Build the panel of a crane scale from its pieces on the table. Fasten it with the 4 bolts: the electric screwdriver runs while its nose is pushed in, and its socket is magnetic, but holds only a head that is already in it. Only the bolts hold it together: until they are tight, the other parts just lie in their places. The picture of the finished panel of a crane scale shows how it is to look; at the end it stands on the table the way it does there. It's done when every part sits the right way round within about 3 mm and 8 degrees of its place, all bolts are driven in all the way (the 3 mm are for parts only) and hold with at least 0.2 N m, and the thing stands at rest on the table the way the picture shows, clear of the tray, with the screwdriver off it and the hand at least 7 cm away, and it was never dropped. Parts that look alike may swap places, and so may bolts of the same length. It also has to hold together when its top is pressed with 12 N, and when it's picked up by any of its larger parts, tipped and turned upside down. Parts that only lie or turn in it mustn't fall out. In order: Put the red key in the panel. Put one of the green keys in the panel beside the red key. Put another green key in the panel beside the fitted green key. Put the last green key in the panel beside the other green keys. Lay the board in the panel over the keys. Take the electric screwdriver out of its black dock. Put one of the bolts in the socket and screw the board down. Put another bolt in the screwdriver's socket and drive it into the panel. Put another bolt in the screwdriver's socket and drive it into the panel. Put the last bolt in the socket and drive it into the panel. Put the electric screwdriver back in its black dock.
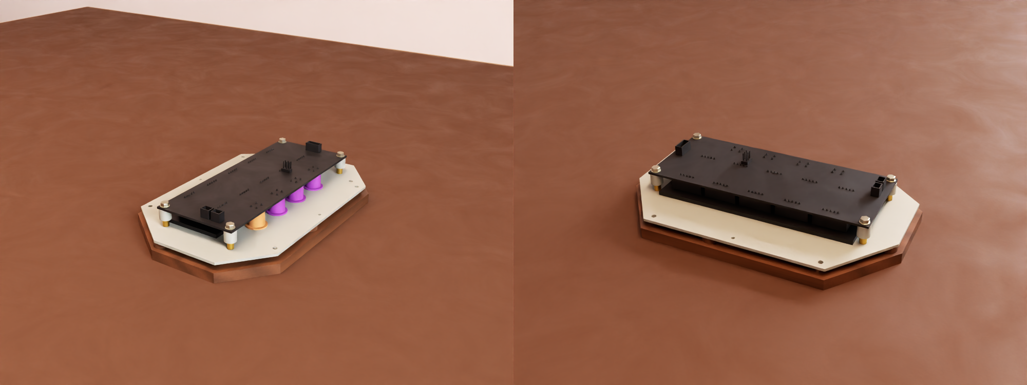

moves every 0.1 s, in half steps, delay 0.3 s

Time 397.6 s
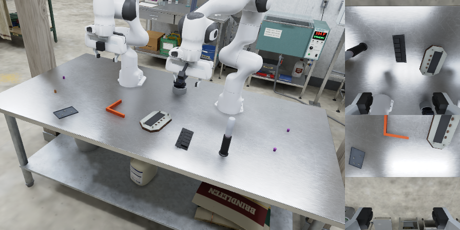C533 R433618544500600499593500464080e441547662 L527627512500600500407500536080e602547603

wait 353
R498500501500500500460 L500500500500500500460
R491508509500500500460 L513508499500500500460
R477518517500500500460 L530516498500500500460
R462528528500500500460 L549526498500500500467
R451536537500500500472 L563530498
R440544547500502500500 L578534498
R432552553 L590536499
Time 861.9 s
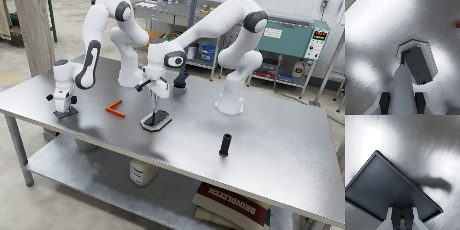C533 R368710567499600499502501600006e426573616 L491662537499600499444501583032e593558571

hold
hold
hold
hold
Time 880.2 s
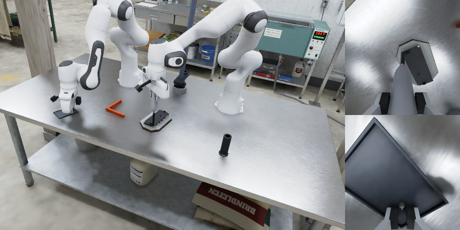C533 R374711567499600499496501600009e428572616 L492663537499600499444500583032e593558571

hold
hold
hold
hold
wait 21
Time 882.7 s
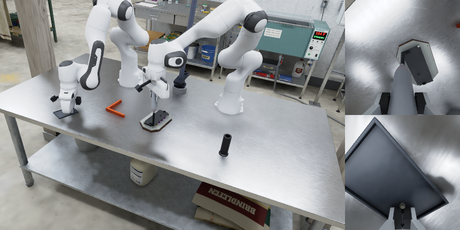C533 R374711567499600499496501600002e428572616 L492663537499600499444500583032e593558571

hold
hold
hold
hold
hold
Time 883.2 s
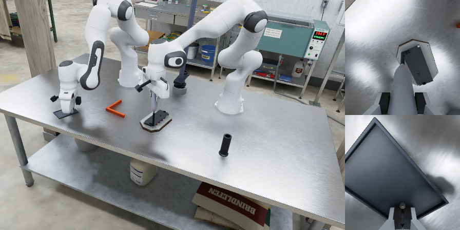C533 R374711567499600499496501600002e428572616 L492663537499600499444500583032e593558571

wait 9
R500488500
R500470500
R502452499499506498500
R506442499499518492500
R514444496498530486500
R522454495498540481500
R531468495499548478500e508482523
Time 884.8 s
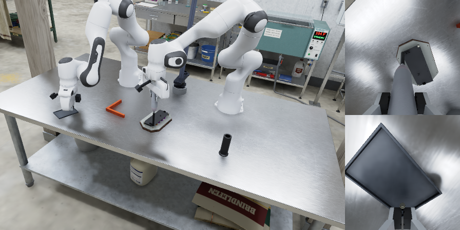C533 R374705567499600499498501600002e429568620 L492663537499600499444500583032e593558571

R537476494498554477500
R540482495502556475500
R538484496503556472500
R540486495507556471500 L503498497503500501500
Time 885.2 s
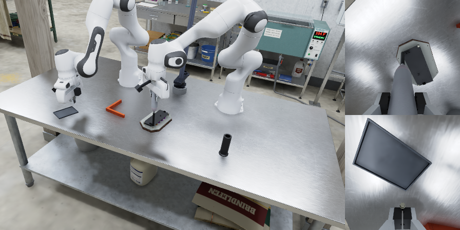C533 R378695566511599495526502596002e431562627 L492663537499600499444500583032e593558571

R541486495508556470500 L506498493506500504500
R543488494510554469500 L509500487509500505500
R541490493512552468500 L510502484512500508500
R541494493515552469500 L514502478515500509500
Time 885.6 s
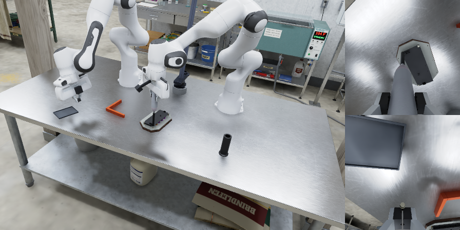C533 R387692566527596489564491577002e431560630 L492663536499600499444500583032e593558571

R540494495517552468500 L516504477516500510500
R540496497518550468500 L516506477516500510500e531518466
R540494495519548465500 L514508478515500509500
R541494495524546465500 L514508478515500509500
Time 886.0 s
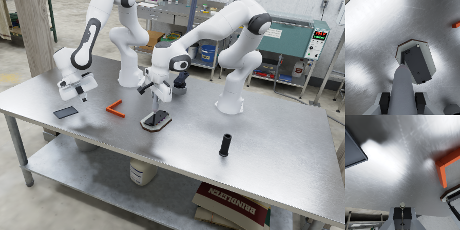C533 R396690564542589484584468544002e431559632 L494663533493599508444489582032e597559567

R540494495526546464500 L513508481513500509500
R541496493527544464500 L514508483512498508500
R539496494527542464500e503508488 L512508483511498506500
R541496493529540463500 L510506484510500507500
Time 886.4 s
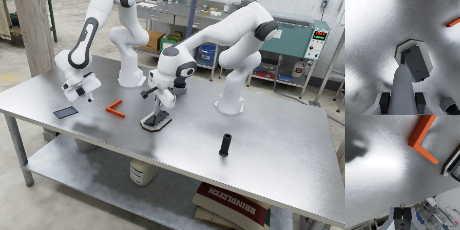C533 R405689563557580478582443505002e430559632 L497664528485597520446475581032e604563560

R541494493531538462500 L508504488507500506500
R542494492533536461500 L506498493503500503500
R541496495535534460500 L504492494
R540498497537532459500 L506484493502500499500
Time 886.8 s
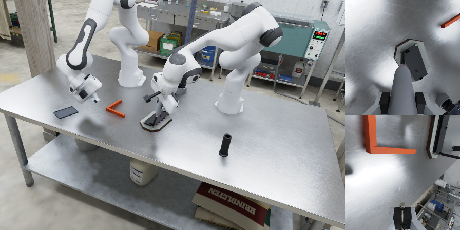C533 R415688562570566473556426463002e430561629 L500665524479593529448464578032e610568555

R540498495538530459500 L507474490
R541496495538528459500 L498462495
R540496495539524460500 L484452507498500501500
R538496496537522461500 L463448525495500498500
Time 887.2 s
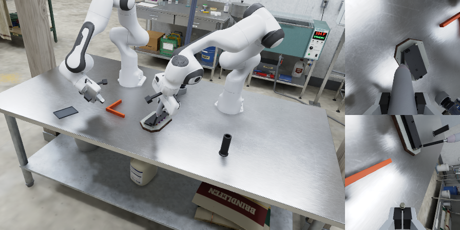C533 R424687561580551469520429433002e429563626 L501663523478593531448462577032e611567556

R540498495537518461500 L440450542490500493500
R535496495536516464500 L423452552486500489500e443482525
R532496494533514466500 L416456553483500488500
R529498496530512469500 L416458551482502490500
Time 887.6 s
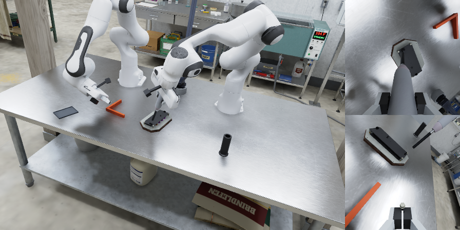C533 R432686560586538467491447415002e429565624 L498655524478593529448464577032e609564559

R531500497529508472500 L415458554482502490500
R536498497525506473500 L415458554482500489500
R542496496524506476500 L412458553482500489500
R542498496519504483500 L416460551482500490500
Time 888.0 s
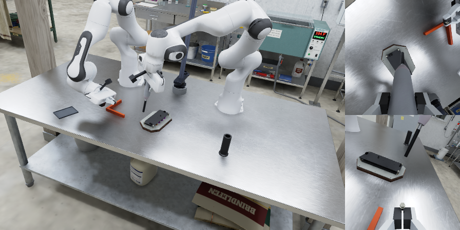C533 R440686558591523465470479407002e428568620 L479645537488598517445479581032e593561566

R533498496509502491500e515502493 L419466550485500491500
R521500497 L428474545488502492500
R509500500499500498500 L440482538491502495500
L459492525
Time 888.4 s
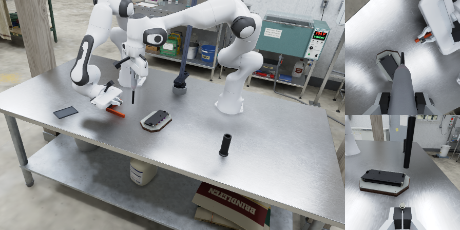C533 R447685558592515465465498407002e428569619 L463637547495600506444492582032e581564568

R500500500 L477506512
L493512503e494510492
hold
hold
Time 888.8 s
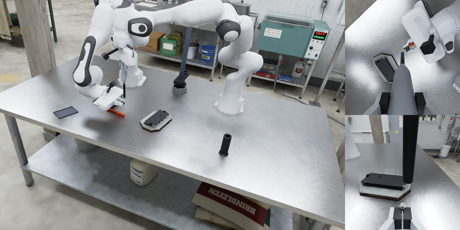C533 R450685557592514464464500407002e430570618 L450633555499600499444500583032e569569570

L500500500
L500500500
hold
hold
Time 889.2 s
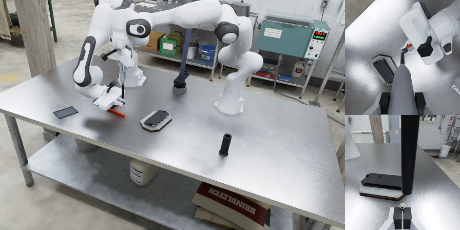C533 R450685557592514464464499407002e430570618 L449635556499600500444500583032e568570569

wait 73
L501504502
L502512504
L502518504
L502518504
L501512502
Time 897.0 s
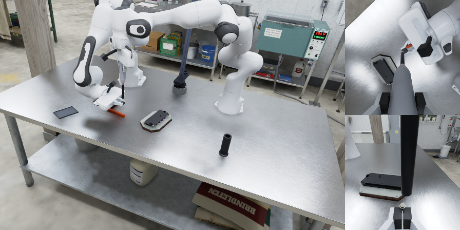C533 R450685557592514464464499407002e430570618 L449635556499600500444500583032e568570569

R500498500 L500508500
L500506500
L500506500
L500504500
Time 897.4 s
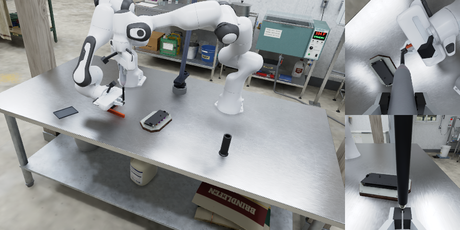C533 R450685557592514464464499407002e430570618 L449639556499600500444500583032e568570568

L502506499
L502508499
L502510499
L500510500
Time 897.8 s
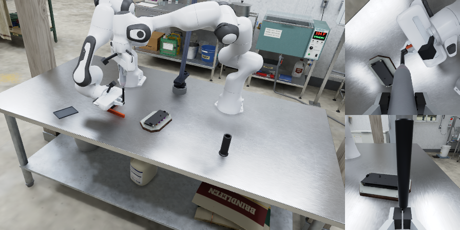C533 R450685557592514464464499407002e430570618 L449640556499600500444500583032e568571568

L500512500
L500512500
L502510499
hold
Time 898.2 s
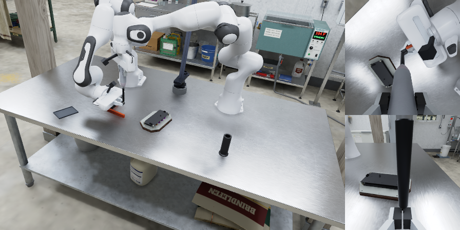C533 R450685557592514464464499407002e430570618 L449641556499600500444500583032e568571568

hold
L500504500
L500500500
L500498500
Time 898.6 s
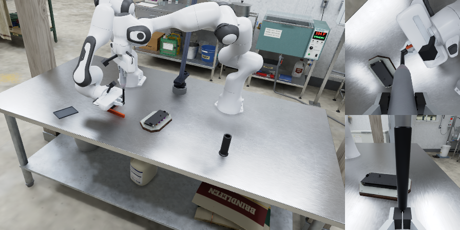C533 R450685557592514464464499407001e430570618 L449642556499600500444499583032e568571568

L502496499
hold
L500500500
hold
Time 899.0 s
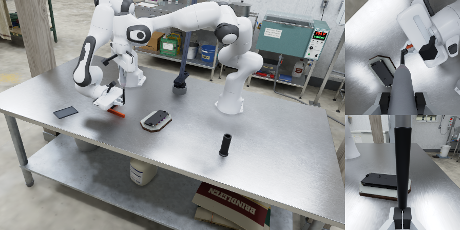C533 R450685557592514464464499407001e430570618 L449641556499600500444500583032e568571568

hold
hold
hold
hold
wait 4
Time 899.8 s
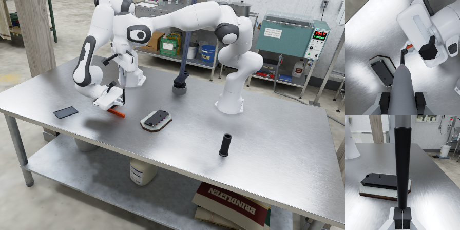C533 R450685557592514464464499407001e430570618 L449641556499600500444500583032e568571568

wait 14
R500500500500500500514
R500500500500500500511
hold
hold
hold
hold
hold
hold
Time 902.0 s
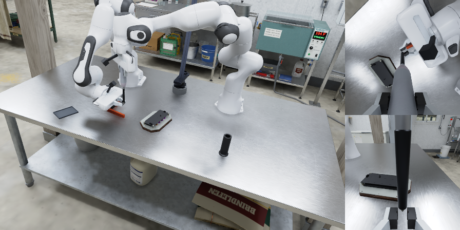C533 R450685557592514464464499407012e430570618 L449641556499600500444500583032e568571568

hold
hold
hold
hold
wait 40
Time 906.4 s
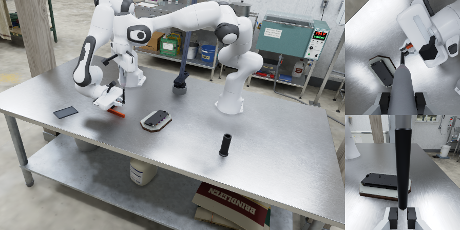C533 R450685557592514464464499407012e430570618 L449641556499600500444500583032e568571568

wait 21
R498500501 L500496500
R492500501 L504494498
R483500506 L507492497
R474500510 L516490493
R465498514 L527492497500498500500
R453494517 L544500511500496500500
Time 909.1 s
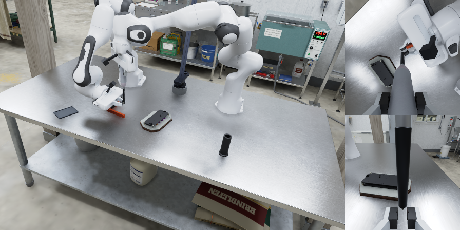C533 R449685557592514464464499407012e430570618 L450641556499600500444500583032e569570568

R439492521 L557516529500490500500e545464517
R428492526 L561534543500482500500
R425492527 L564546550501476497500
R431490527 L574540552501474497500
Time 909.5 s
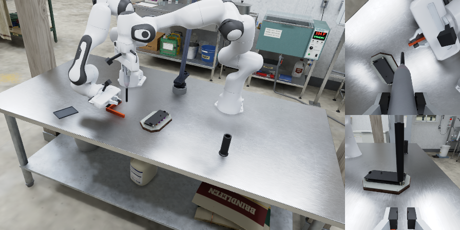C533 R442684560592514464464499407012e427570619 L456640556499600500443500582032e574566570

R444490523 L579526543499474498500
R463492515 L573512531500478500500
R475494509 L565504523501482497500
R484496507 L562504520501484497500
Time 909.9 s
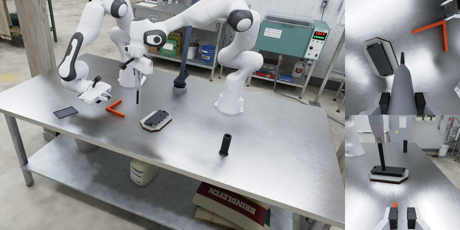C533 R426682566592514464464499407012e419570621 L472649567499600499429500570032e585555582

R487498506 L566512525500482496500e502486679
L576516527498480496500
L569512522498482501500
L552516518498490501500
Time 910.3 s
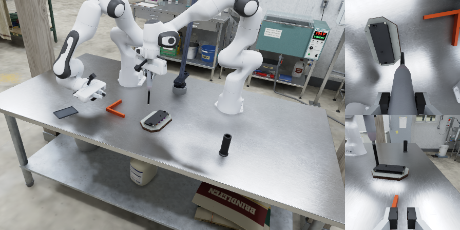C533 R421681569592514464464500407012e418570622 L484650572499600500421499561032e589549601

R500500500 L531520510
L511520506
L502514504
hold
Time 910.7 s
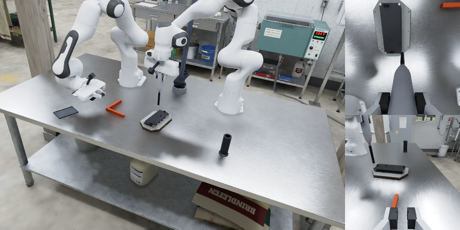C533 R420681569592514464464499407012e418570622 L498654577499600499414499551032e592550628

hold
hold
hold
hold
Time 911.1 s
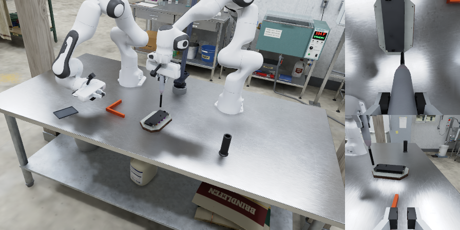C533 R420681569592514464464499407012e418570622 L500657578499600499414500551032e592550628

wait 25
L499500498
L499506498
L499510498
L500510500
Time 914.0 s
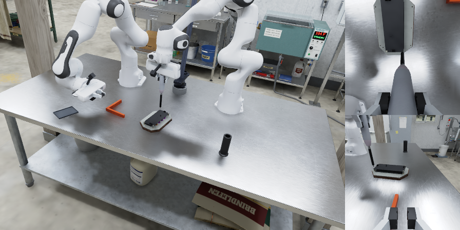C533 R420681569592514464464499407012e418570622 L500657578499600499414500551032e592550628

L500506500
hold
L500502500
L500502500
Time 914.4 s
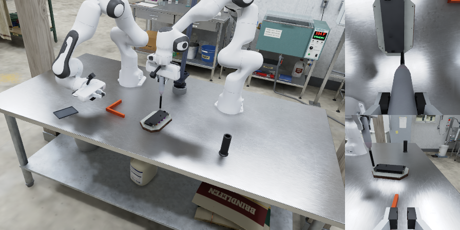C533 R420681569592514464464499407012e418570622 L499660578500600499414500551032e591550626

L500504500
hold
L500502500
L500502500
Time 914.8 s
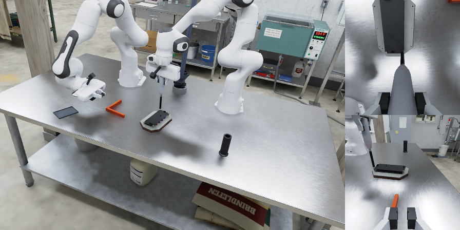C533 R420681569592514464464499407012e418570622 L499660578499600499414500551032e591550625

hold
hold
hold
hold
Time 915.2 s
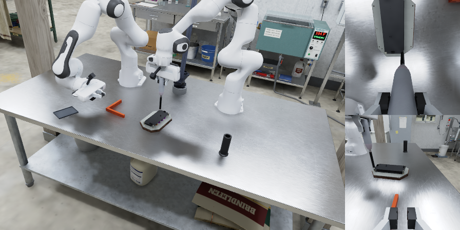C533 R420681569592514464464499407012e418570622 L499661578499600499414500551032e591550624

L500500500
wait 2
L500502500
L500504500
L500506500
L501506502
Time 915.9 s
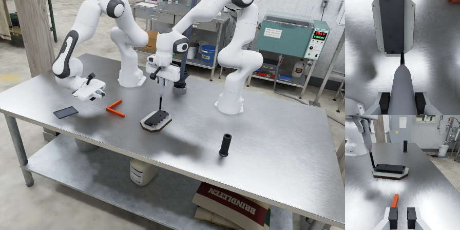C533 R420681569592514464464499407012e418570622 L499661578499600499414500551032e591550624

L500506500
L502506499
L502506499
L501506502
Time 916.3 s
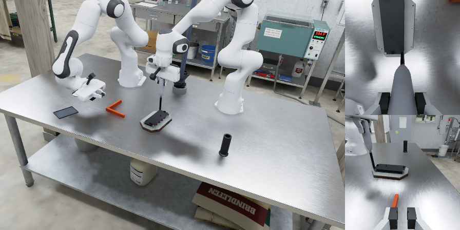C533 R420681569592514464464499407012e418570622 L499662578500600499414500551032e590550623

L501506502
hold
hold
hold
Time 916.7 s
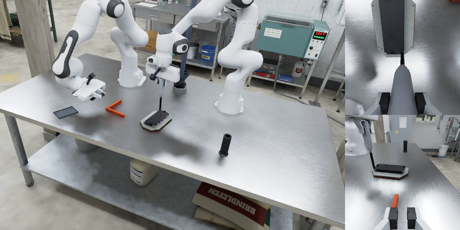C533 R420681569592514464464499407012e418570622 L499662577500600499414500551032e590550622

hold
hold
hold
hold
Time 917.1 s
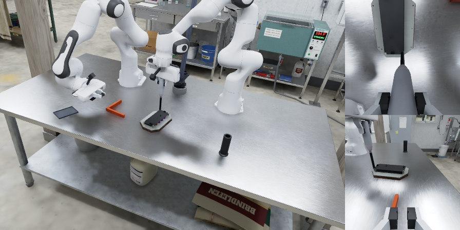C533 R420681569592514464464499407012e418570622 L499662577500600499414500551032e590550622

L503506501
hold
hold
L501506502
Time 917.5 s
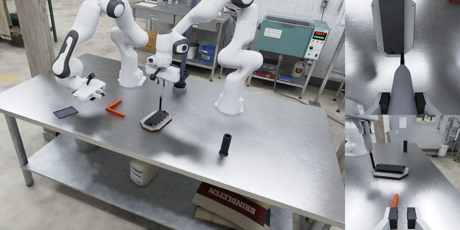C533 R420681569592514464464499407012e418570622 L499662577500600499414500551032e590550622

hold
hold
L502506499
hold
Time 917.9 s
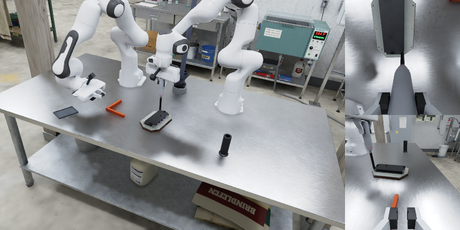C533 R420681569592514464464499407012e418570622 L499663578500600499414500551032e590550622

hold
hold
L500506500
hold
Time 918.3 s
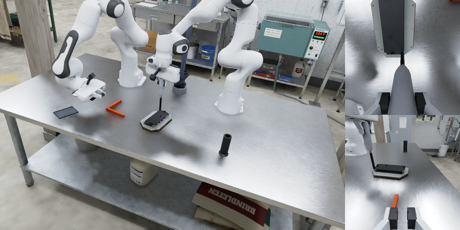C533 R420681569592514464464499407012e418570622 L499663577500600499414500551032e590550622

L503506501
L503506501
hold
hold
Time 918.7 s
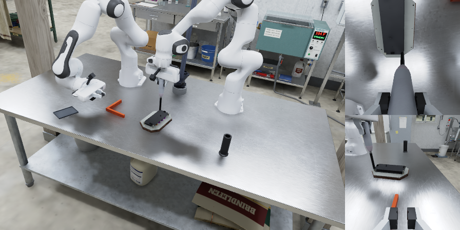C533 R420681569592514464464499407012e418570622 L499663577500600499414500551032e590550621

hold
hold
hold
L503506501
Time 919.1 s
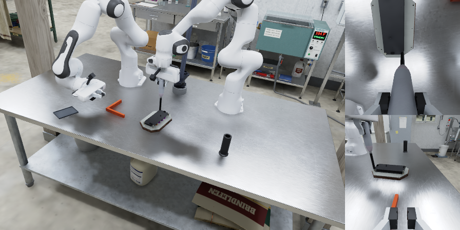C533 R420681569592514464464499407012e418570622 L499663577500600499414500551032e590550621

L501508502
hold
L502506499
hold
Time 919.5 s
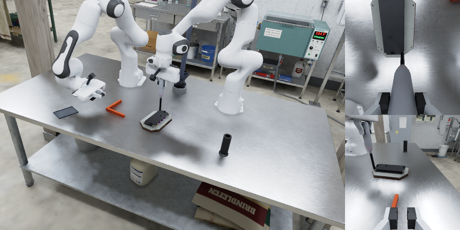C533 R420681569592514464464499407012e418570622 L499663578499600499414500551032e590550621

hold
hold
hold
hold
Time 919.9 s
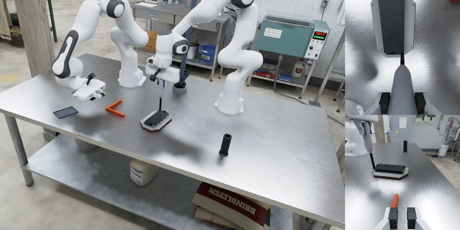C533 R420681569592514464464499407012e418570622 L499663577500600500414500551032e590550621

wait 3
L501504502
L501500502
L501498502
L503498501
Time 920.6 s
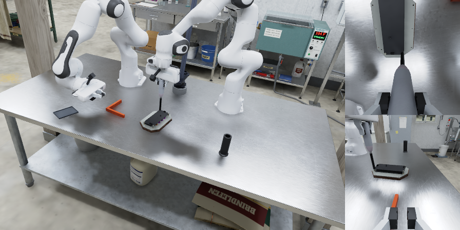C533 R420681569592514464464499407012e418570622 L499663577500600500414500551032e590550621

hold
hold
hold
hold
